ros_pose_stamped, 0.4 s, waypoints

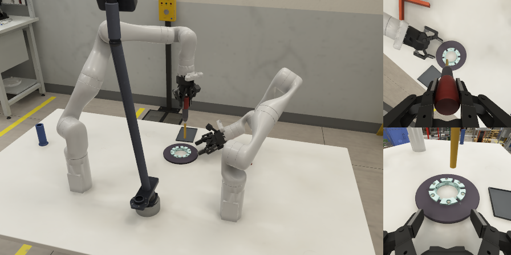R 446 -109 35, -30 83 -47, 94 34 0, 85. L 430 -43 287, 1 1 -100, -77 64 0, 34. Camera -1001 -411 991, 85 20 -49, 24 -97 2
right_pose: {position: {x: 0.4460, y: -0.1087, z: 0.0348}, orientation: {x: -0.492, y: -0.701, z: -0.297, w: 0.423}}
right_gripper: {position: 0.0854}
left_pose: {position: {x: 0.4303, y: -0.0425, z: 0.2874}, orientation: {x: -0.426, y: 0.905, z: 0.001, w: 0.004}}
left_gripper: {position: 0.0342}

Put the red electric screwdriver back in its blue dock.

right_pose: {position: {x: 0.4694, y: -0.1752, z: 0.1049}, orientation: {x: -0.491, y: -0.702, z: -0.296, w: 0.423}}
left_pose: {position: {x: 0.4214, y: 0.0511, z: 0.3034}, orientation: {x: -0.522, y: 0.853, z: 0.001, w: 0.005}}
left_gripper: {position: 0.0243}
